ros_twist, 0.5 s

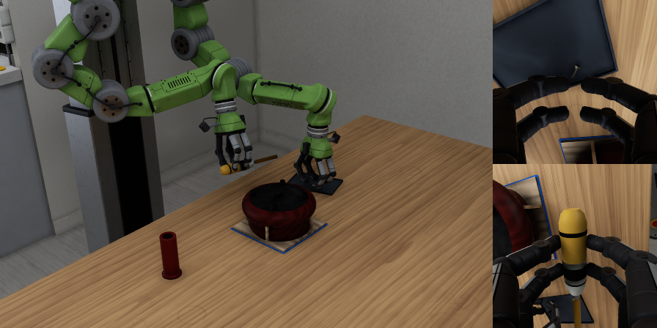R 348 -4 111, 29 -20 -94, -89 31 -34, 22, tips 19 -20 145, 18 18 145, -18 19 145, -18 -19 145. L 520 141 28, -3 -7 -100, 94 -33 0, 10, tips 18 13 130, 18 -13 130, -18 -14 130, -18 14 130. Base. Camera 1258 -1321 883, -50 75 -43, 84 54 -4

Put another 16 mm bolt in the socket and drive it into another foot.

right_twist: {linear: {x: -0.019, y: 0.008, z: -0.109}, angular: {x: 0.34, y: 0.33, z: -0.51}}
right_gripper: {position: 0.007}
right_thumb: {thumb_x: 0.000, thumb_y: 0.000, thumb_z: 0.000}
right_index: {index_x: 0.000, index_y: 0.000, index_z: 0.000}
right_middle: {middle_x: 0.000, middle_y: 0.000, middle_z: 0.000}
right_ring: {ring_x: 0.000, ring_y: 0.000, ring_z: 0.000}
left_twist: {linear: {x: 0.000, y: 0.000, z: 0.000}, angular: {x: 0.00, y: 0.00, z: 0.00}}
left_gripper: {position: 0.010}
left_thumb: {thumb_x: 0.000, thumb_y: 0.000, thumb_z: 0.000}
left_index: {index_x: 0.000, index_y: 0.000, index_z: 0.000}
left_middle: {middle_x: 0.000, middle_y: 0.000, middle_z: 0.000}
left_ring: {ring_x: 0.000, ring_y: 0.000, ring_z: 0.000}
cmd_vel: {linear: {x: 0.000, y: 0.000}, angular: {z: 0.000}}
